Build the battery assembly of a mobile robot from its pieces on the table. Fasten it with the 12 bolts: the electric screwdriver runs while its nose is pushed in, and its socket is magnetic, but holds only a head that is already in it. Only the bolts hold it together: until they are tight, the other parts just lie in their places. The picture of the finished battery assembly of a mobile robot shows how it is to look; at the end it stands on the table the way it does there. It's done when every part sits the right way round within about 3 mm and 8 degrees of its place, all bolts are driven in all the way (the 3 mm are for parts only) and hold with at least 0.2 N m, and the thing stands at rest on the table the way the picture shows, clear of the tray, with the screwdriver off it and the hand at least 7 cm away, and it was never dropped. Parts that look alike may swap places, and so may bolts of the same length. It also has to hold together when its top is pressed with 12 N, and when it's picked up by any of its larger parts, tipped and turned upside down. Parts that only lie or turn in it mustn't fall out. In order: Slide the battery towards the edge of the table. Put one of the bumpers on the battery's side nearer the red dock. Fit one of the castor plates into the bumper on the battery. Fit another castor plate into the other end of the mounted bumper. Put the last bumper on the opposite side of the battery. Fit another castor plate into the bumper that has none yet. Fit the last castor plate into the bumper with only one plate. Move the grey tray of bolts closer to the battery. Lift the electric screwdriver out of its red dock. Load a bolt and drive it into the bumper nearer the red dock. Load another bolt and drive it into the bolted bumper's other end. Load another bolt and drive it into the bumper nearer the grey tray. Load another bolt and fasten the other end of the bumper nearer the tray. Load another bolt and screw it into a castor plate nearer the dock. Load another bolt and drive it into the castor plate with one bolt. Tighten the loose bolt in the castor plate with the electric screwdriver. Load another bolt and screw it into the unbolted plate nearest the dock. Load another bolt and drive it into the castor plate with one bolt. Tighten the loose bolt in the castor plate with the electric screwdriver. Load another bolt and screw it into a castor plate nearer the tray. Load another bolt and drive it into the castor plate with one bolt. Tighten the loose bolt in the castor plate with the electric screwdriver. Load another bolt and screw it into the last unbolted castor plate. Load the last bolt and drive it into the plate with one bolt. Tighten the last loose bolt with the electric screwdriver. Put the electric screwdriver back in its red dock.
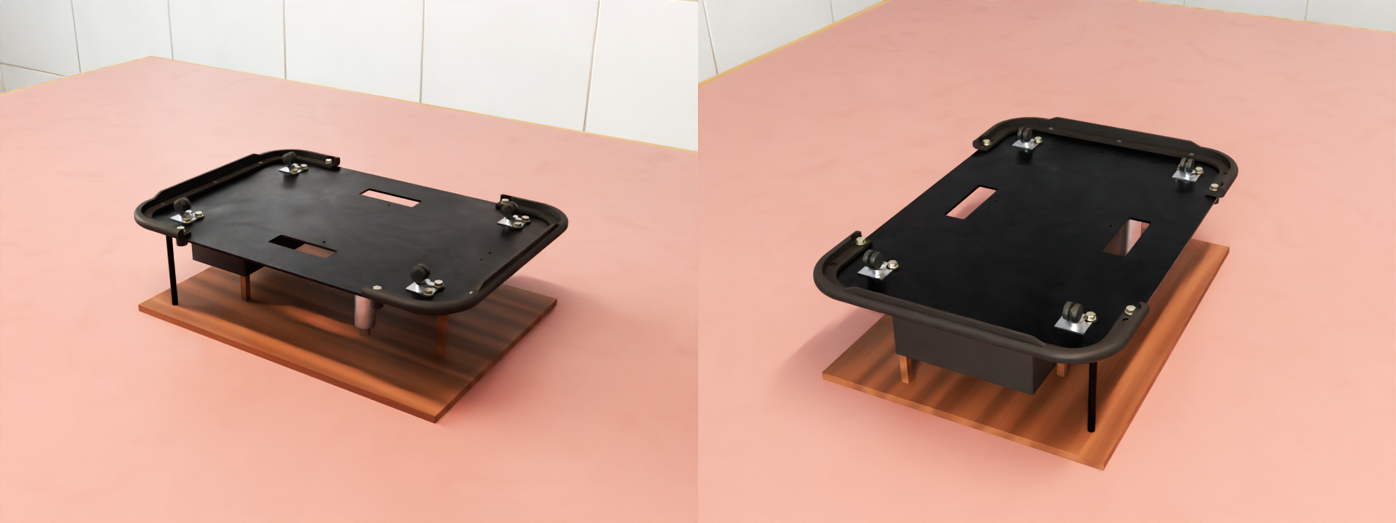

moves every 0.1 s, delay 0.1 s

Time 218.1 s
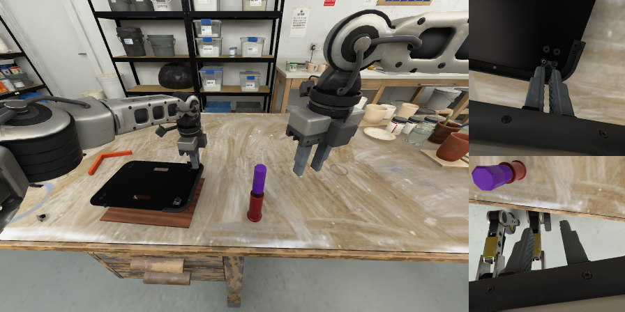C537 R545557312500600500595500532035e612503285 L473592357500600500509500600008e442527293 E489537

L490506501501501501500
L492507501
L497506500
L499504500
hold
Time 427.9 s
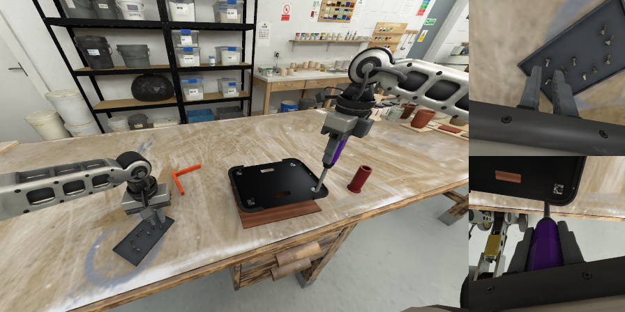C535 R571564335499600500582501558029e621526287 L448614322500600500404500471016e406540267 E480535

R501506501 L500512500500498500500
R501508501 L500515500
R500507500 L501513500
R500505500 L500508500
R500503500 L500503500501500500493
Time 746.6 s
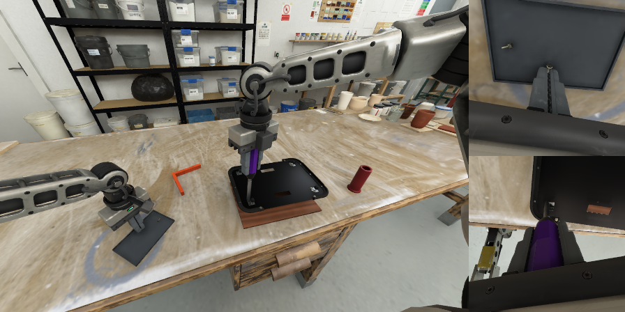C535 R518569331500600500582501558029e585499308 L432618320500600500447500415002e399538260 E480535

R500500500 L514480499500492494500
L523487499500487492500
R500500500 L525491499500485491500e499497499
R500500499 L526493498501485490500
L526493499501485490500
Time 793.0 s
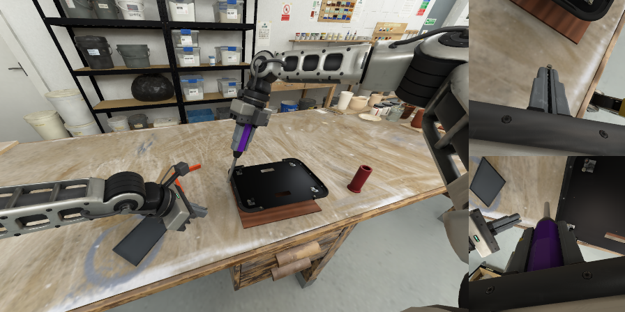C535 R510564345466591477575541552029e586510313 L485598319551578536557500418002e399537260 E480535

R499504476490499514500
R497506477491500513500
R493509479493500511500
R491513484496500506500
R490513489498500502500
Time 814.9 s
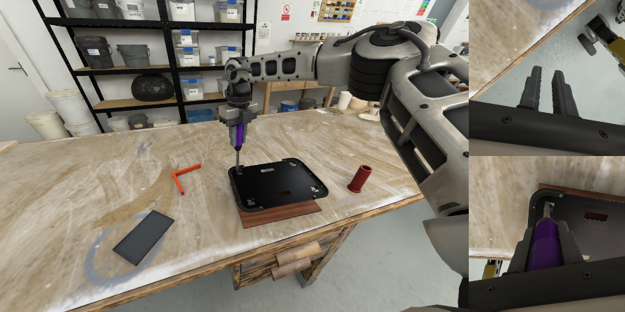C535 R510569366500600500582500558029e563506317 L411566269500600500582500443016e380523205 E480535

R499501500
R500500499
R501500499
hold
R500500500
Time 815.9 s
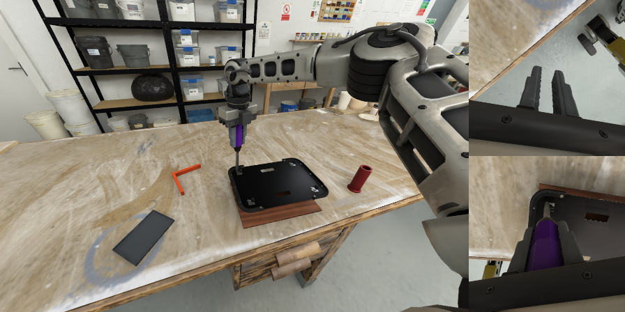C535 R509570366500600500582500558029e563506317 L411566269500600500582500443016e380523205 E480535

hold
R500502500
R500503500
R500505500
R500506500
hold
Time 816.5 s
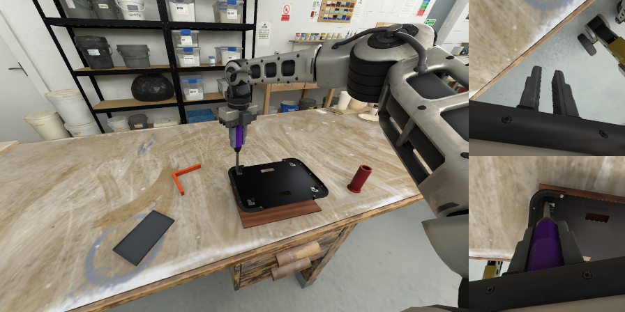C535 R510571366499600500582501558029e563507318 L411566269500600500582500443016e380523205 E480535

hold
hold
hold
hold
hold
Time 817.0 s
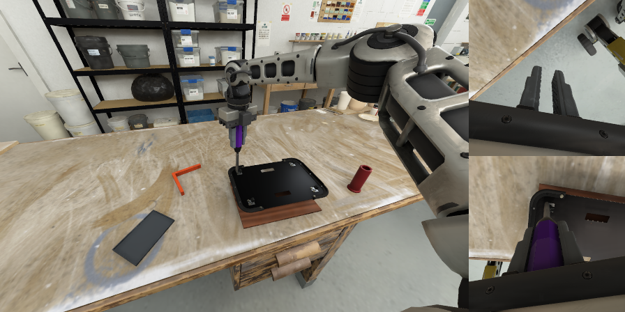C535 R510571366499600500582500558029e563507318 L411566269500600500582500443016e380523205 E480535

hold
hold
hold
hold
hold
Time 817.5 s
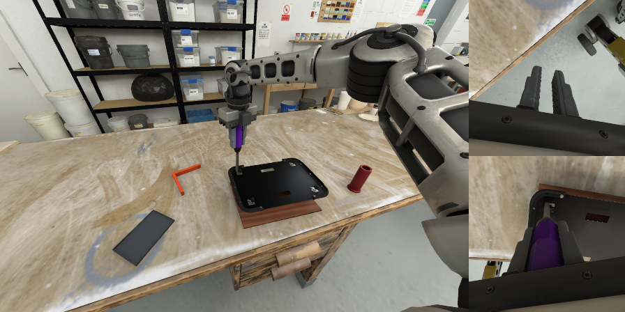C535 R510571366500600500582500558029e563507318 L411566269500600500582500443016e380523205 E480535

hold
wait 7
R500504500
hold
R500505500
hold
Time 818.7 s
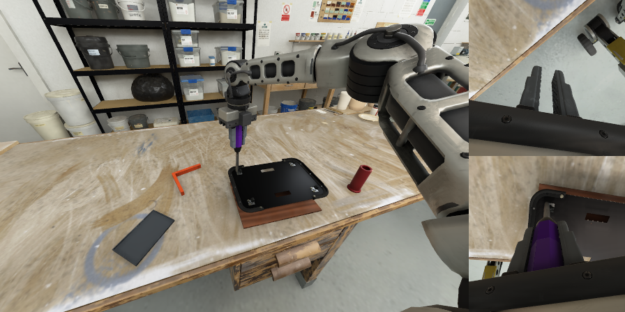C535 R509571366500600500582500558029e563507318 L411566269500600500582500443016e380523205 E480535

hold
hold
hold
hold
hold
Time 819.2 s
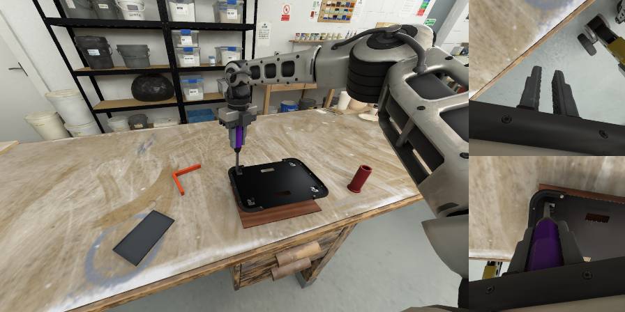C535 R509571366500600500582500558029e563507318 L411566269500600500582500443016e380523205 E480535

hold
hold
hold
hold
hold
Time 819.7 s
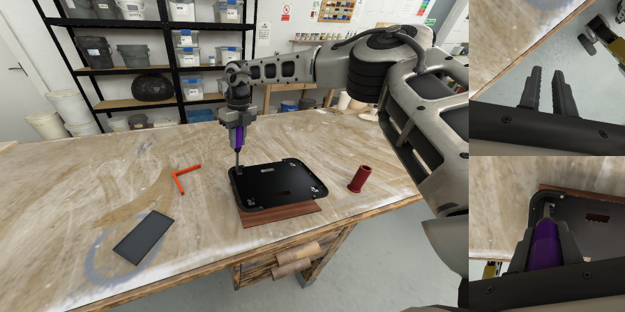C535 R509571366500600500582500558029e563507318 L411566269500600500582500443016e380523205 E480535

hold
hold
hold
hold
hold
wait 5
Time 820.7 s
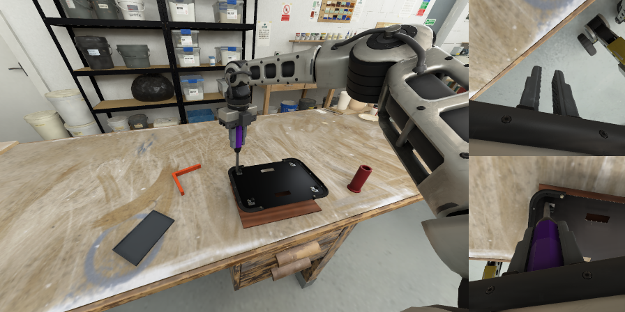C535 R509571366500600500582500558029e563507318 L411566269500600500582500443016e380523205 E480535

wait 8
R500505500
hold
R500506500
hold
hold
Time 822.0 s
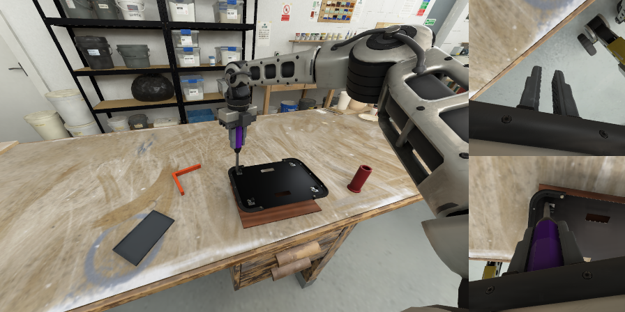C535 R509571366500600500582500558029e563507318 L411566269500600500582500443016e380523205 E480535

hold
hold
hold
hold
hold
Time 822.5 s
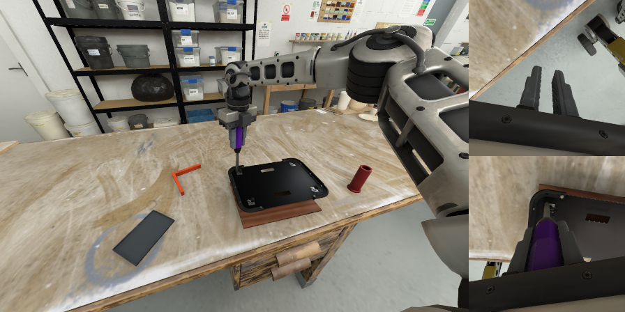C535 R509572366500600500582500558029e563507318 L411566269500600500582500443016e380523205 E480535

hold
hold
hold
hold
hold
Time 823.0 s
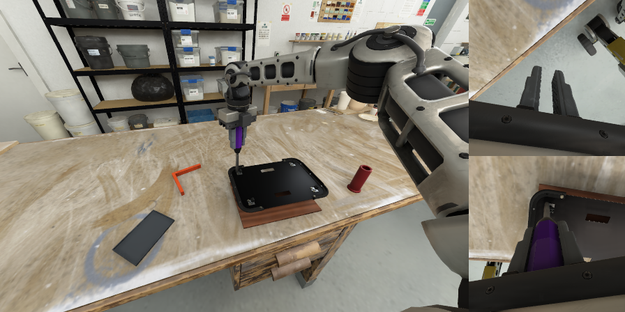C535 R509572366500600500582500558029e563507318 L411566269500600500582500443016e380523205 E480535

hold
hold
hold
hold
hold
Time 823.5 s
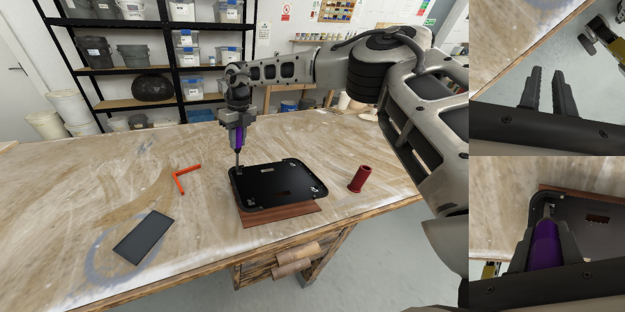C535 R509572366500600500581500558029e563507318 L411566269500600500582500443016e380523205 E480535

hold
hold
hold
hold
hold
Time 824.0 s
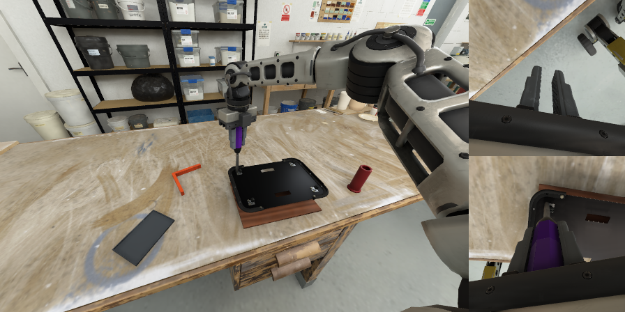C535 R509572366500600500582500558029e563507318 L411566269500600500582500443016e380523205 E480535

hold
hold
hold
hold
hold
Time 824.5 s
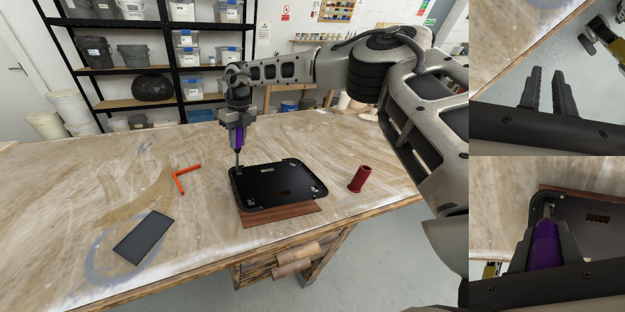C535 R509572366500600500582500558029e563507318 L411566269500600500582500443016e380523205 E480535

R501503500
R501500500
R500496500
R500493500
R500489499
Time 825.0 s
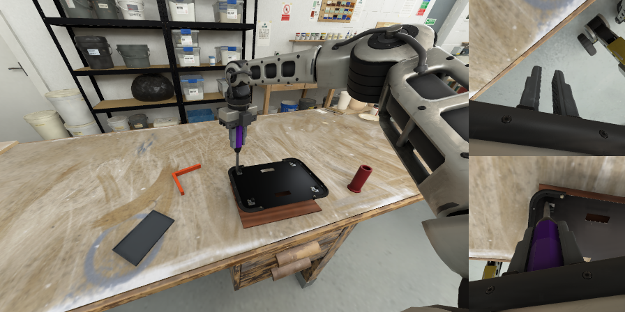C535 R510570365500600500582500558029e563506317 L411566269500600500582500443016e380523204 E480535

R499490495
R499497492
R502500493
R504501494
R503502496
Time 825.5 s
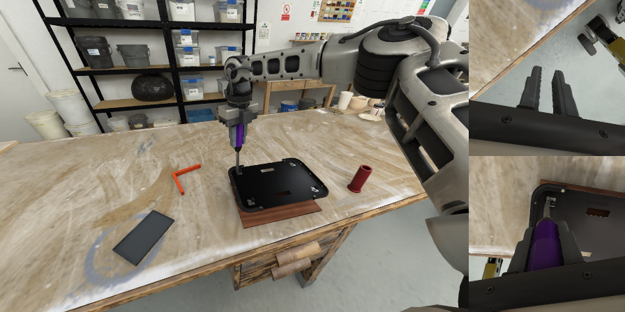C535 R510569362500600500582500558029e565505316 L411566269500600500582500443016e380523205 E480535

R501503499
R499505500
R499506500
R500505500
R500504500
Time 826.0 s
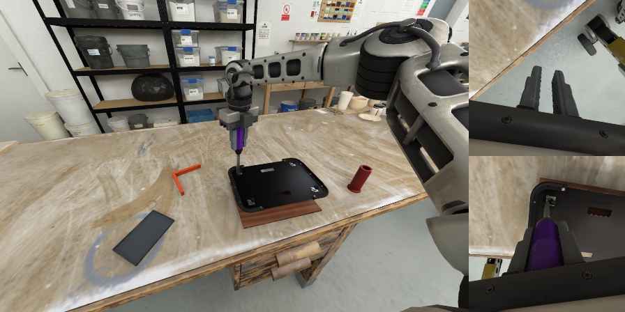C535 R510571362500600500582500558029e565505317 L411566269500600500582500443016e380523205 E480535

hold
R500504500
R501504500
hold
R501505500
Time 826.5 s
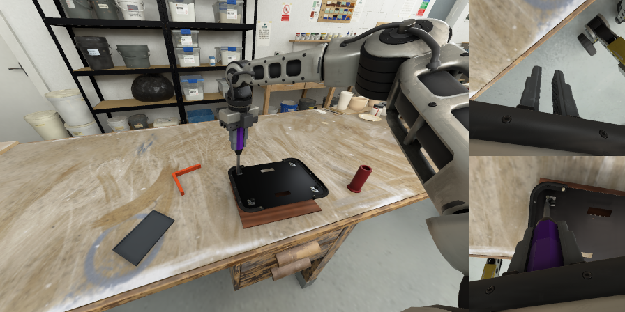C535 R510571362499600500582500558029e566505317 L411566269500600500582500443016e380523205 E480535

R500506500
R500506500
R500506500
hold
R500506500
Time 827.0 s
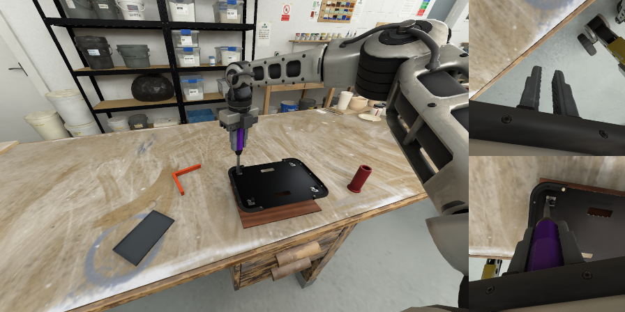C535 R510571362500600500582500558029e565506317 L411566269500600500582500443016e380523205 E480535

hold
hold
hold
hold
hold
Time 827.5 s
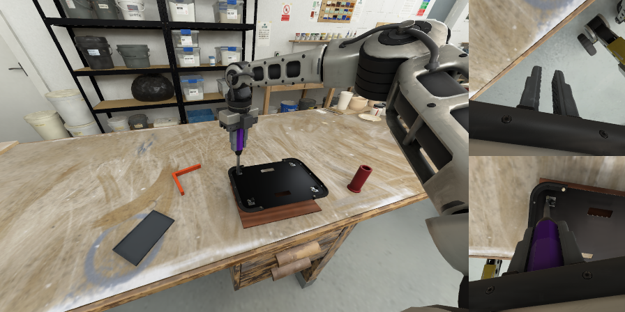C535 R510572362500600500582500558029e565506317 L411566269500600500582500443016e380523205 E480535

hold
R501506500
hold
hold
hold
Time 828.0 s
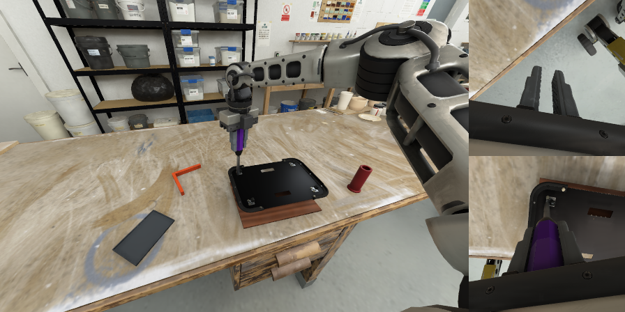C535 R510572362500600500582500558029e566506317 L411566269500600500582500443016e380523205 E480535

hold
hold
hold
hold
hold
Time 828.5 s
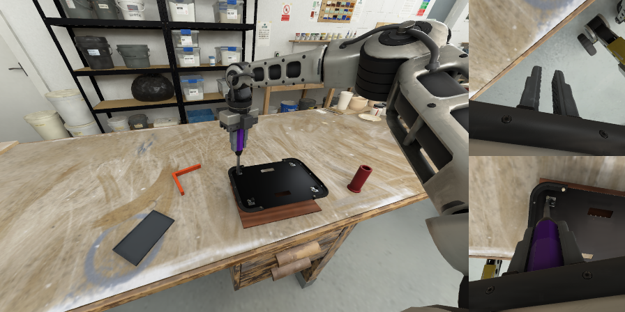C535 R510572362500600500582500558029e566506317 L411566269500600500582500443016e380523205 E480535

hold
hold
hold
hold
hold
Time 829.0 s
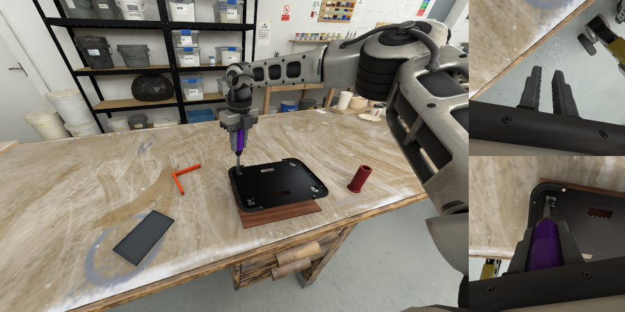C535 R510572362500600500581500558029e566506317 L411566269500600500582500443016e380523205 E480535

hold
hold
hold
hold
hold
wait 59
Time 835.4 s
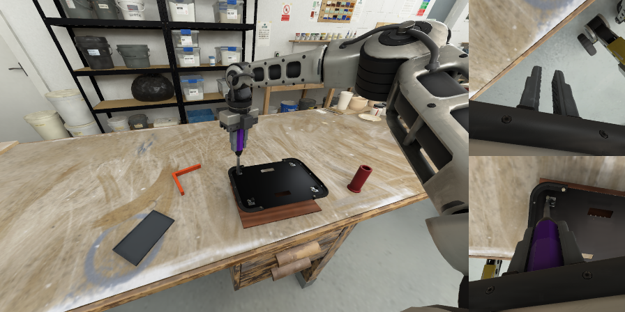C535 R510572362500600500582500558029e566506317 L411566269500600500582500443016e380523205 E480535

hold
hold
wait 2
R500499501
R501492501
R501483501e498491496
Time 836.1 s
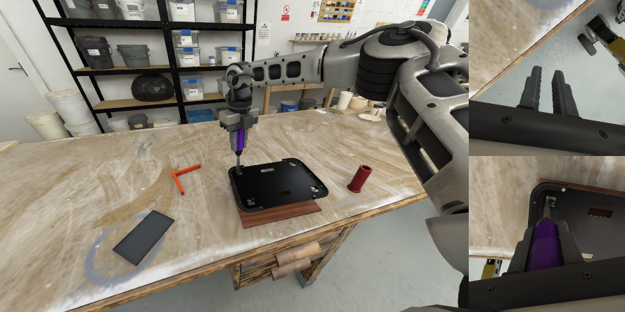C535 R510571362500600500582500558029e566506317 L411566269500600500582500443016e380523205 E480535

R503471500
R515473499
R530482500
R542490501
R546493501e537506493
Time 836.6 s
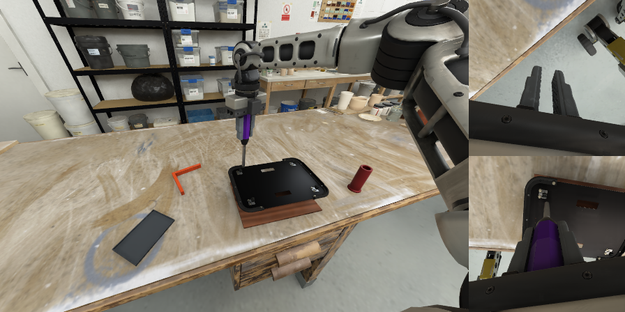C535 R520560362499600500582500558029e575501313 L411566269500600500582500443016e380523205 E480535

R546494501
R547495501
R547495500
R547495499
R547496499
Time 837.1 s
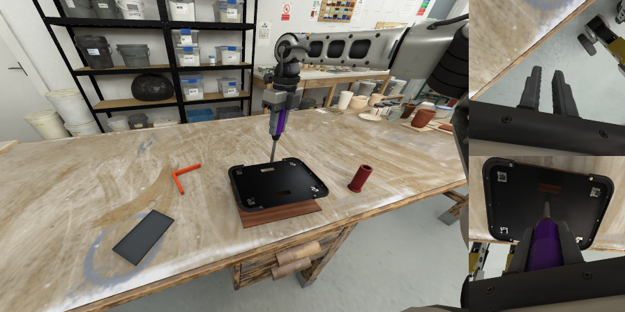C535 R545557363499600500582500558029e594504307 L411565269500600500582500443016e380523205 E480535

R547496500
R547498500
R547499500
R547500500
R546500501
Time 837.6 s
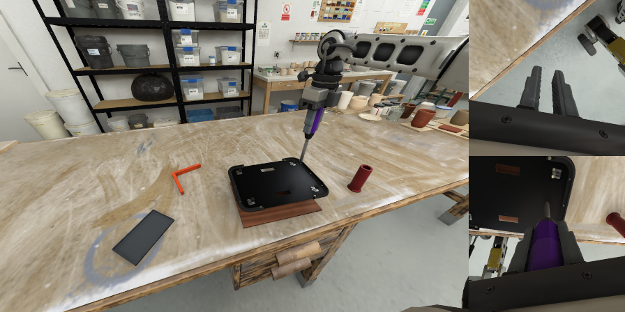C535 R571556363499600500582501558029e607510299 L411565269500600500582500443016e380523205 E480535

R547501500
R547501499
R547500500
R546500501
R546500500
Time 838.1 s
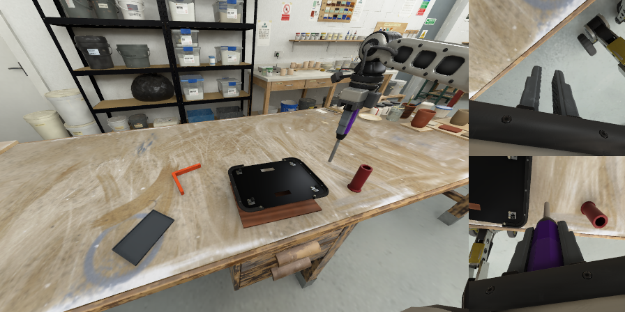C535 R597557363499600500582501558029e614516294 L411565269500600500582500443016e380523205 E480535

R547500500
R546499500
R545500500
R539500500
R531500501
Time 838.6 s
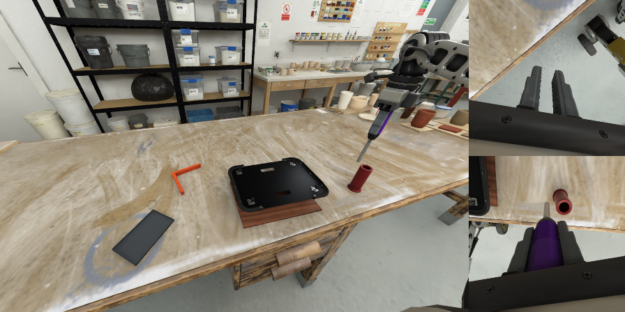C535 R622557363499600500582501558029e615518293 L411565269500600500582500443016e380523205 E480535

R517499501
R505499500
hold
hold
hold
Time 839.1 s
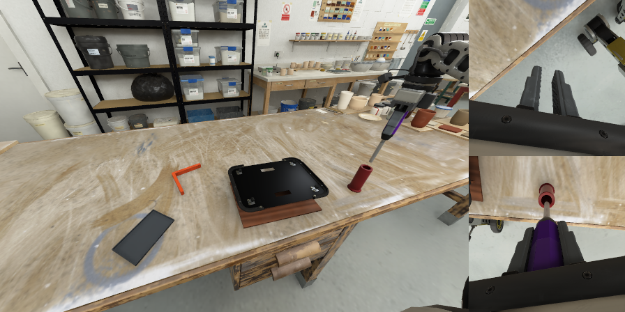C535 R629557363500600500582500558029e614517294 L411565269500600500582500443016e380523205 E480535

hold
hold
hold
hold
hold
R500499500
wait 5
R500503500
R500510500
R500517500
R501519500
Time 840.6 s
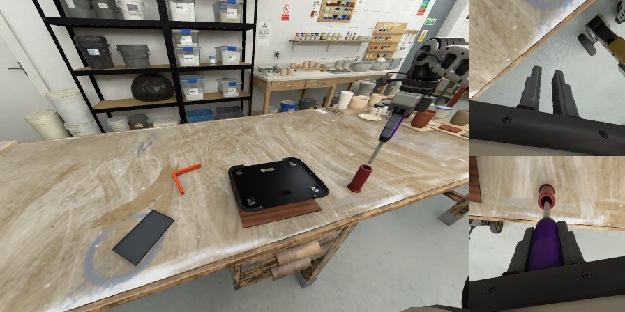C535 R629562363500600500582500558029e615519294 L411565269500600500582500443016e380523205 E480535

R501520500
R500523499
R499528499
R499532500
R499532500
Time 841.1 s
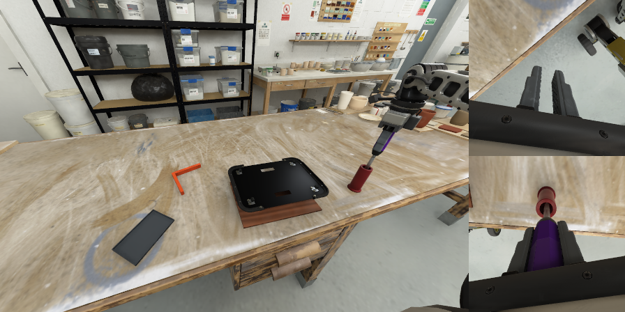C535 R629576363500600500582500558029e618524292 L411565269500600500582500443016e380523205 E480535

R500529500
R500523500
R500515500
R500509500
R500507500
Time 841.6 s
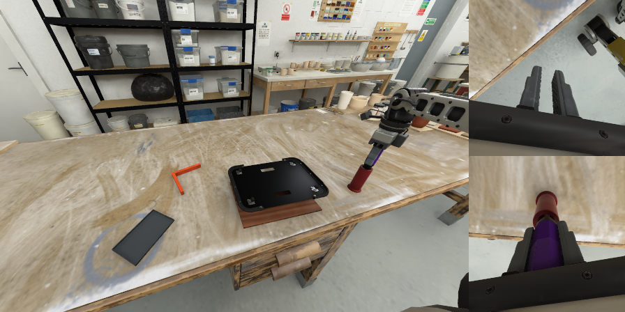C535 R629588363500600500582500558029e618527292 L411566269500600500582500443016e380523205 E480535

R500507499500500500527
hold
hold
hold
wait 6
R500497500
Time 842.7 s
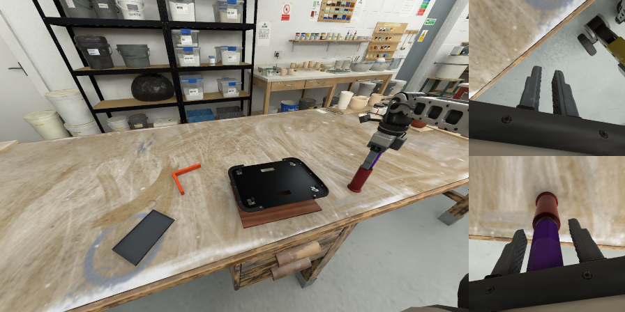C535 R629590363500600500582500558056e618528292 L411566269500600500582500443016e380523205 E480535

R500488501
R500477501
R500468500
R500464500
R500463500
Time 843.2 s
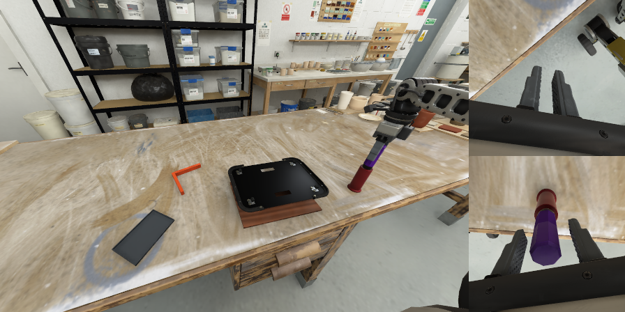C535 R629577363499600501582500558056e618525292 L411566269500600500582500443016e380523205 E480535

R500465500
R500472500
R500481500
R500490500
hold
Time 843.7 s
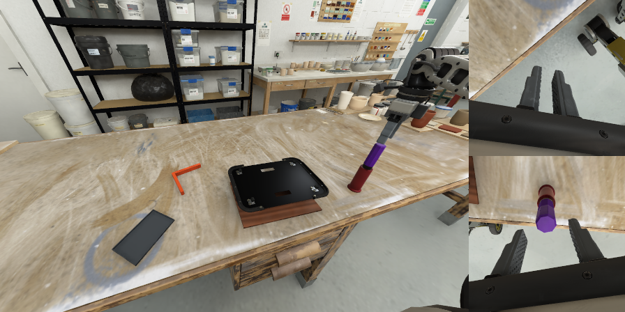C535 R629563363499600500582500558056e616521293 L411566269500600500582500443016e380523205 E480535

hold
hold
hold
hold
hold
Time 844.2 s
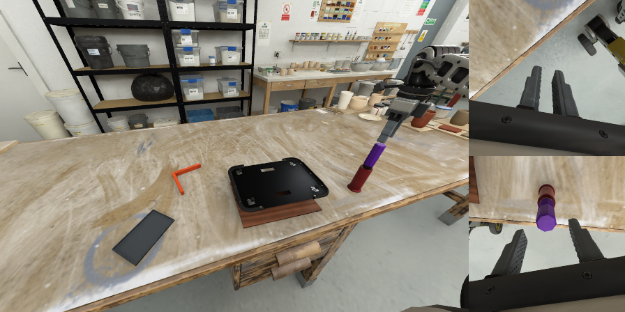C535 R629563363500600500582500558056e616521293 L411566269500600500582500443016e380523205 E480535

hold
hold
hold
hold
hold
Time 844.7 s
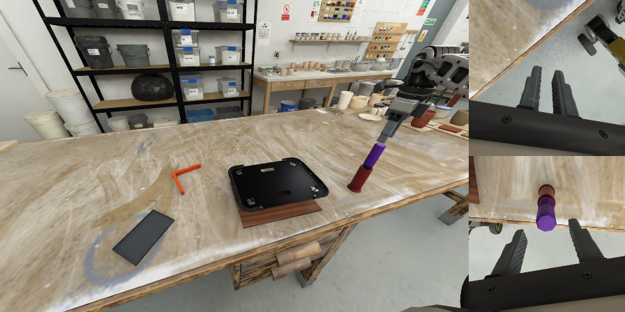C535 R629563363500600500582500558056e616521293 L411566269500600500582500443016e380523205 E480535

done
